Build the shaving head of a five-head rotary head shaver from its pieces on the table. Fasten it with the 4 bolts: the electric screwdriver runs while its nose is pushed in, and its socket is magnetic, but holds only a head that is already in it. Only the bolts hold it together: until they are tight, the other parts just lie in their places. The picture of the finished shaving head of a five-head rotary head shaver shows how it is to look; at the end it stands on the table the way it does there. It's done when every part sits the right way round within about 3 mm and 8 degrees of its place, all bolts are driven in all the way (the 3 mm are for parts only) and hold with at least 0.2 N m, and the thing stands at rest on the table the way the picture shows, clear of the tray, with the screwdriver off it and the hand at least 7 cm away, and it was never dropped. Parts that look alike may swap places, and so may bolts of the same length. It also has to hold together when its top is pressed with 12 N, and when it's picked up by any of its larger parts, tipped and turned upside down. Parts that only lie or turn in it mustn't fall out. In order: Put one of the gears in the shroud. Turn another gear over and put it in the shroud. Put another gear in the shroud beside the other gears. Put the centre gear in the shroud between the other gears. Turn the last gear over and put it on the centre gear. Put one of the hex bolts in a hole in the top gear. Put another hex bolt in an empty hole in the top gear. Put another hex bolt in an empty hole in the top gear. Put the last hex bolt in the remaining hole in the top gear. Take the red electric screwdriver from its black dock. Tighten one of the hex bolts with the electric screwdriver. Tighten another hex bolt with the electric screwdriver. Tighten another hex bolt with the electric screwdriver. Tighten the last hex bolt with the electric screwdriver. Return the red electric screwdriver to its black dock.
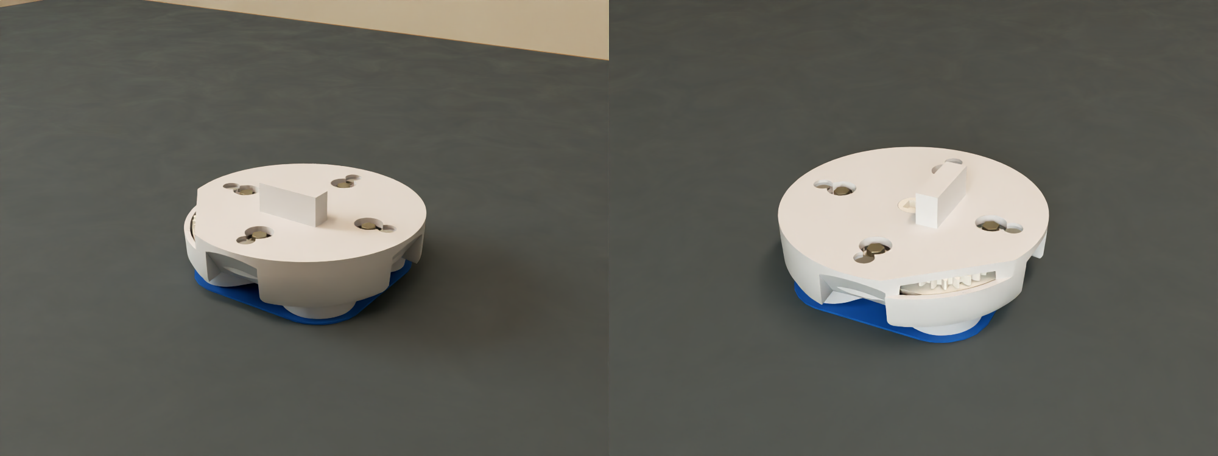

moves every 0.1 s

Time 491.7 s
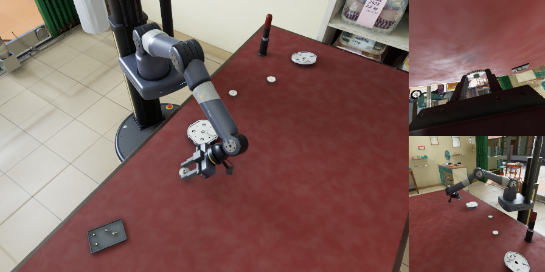C552 R480731391425566496505500400041e485654457

R500484505501500487500
R501490506501500482500
R502496507501500478500
R502498508502500476500
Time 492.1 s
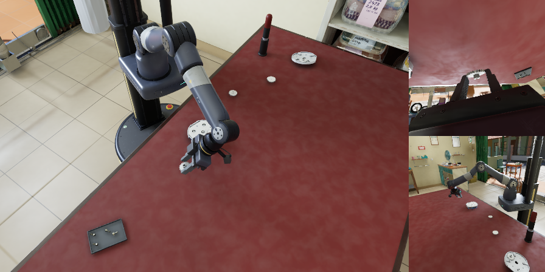C552 R481727393444583497505500400041e477640461

R502499508502500475500
R503500508501500475500
R503500508501500474500
R502500509502500474500
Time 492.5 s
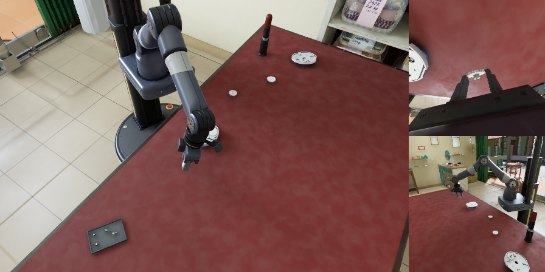C552 R482727396479598499505500400041e467628465

R502500508502500475500
R502499508502500475500
R502499508502500475500
R503500508501500475500
